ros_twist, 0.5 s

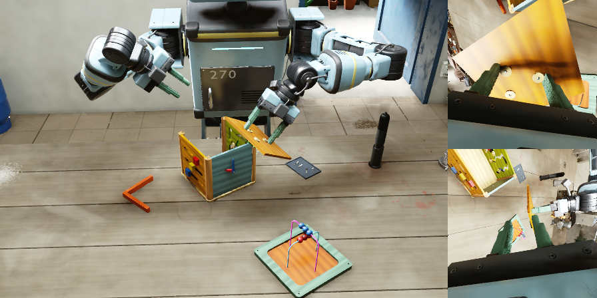R 462 -173 466, -24 67 -70, -23 66 71, 34. L 468 50 314, 21 -58 -79, 4 81 -58, 76. Base. Camera 1605 -61 1049, -82 0 -57, 2 100 -2

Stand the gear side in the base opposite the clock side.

right_twist: {linear: {x: 0.000, y: 0.000, z: 0.000}, angular: {x: 0.00, y: 0.00, z: 0.00}}
right_gripper: {position: 0.034}
left_twist: {linear: {x: -0.021, y: -0.125, z: 0.061}, angular: {x: -0.03, y: -0.47, z: -0.48}}
left_gripper: {position: 0.066}
cmd_vel: {linear: {x: 0.000, y: 0.000}, angular: {z: 0.000}}
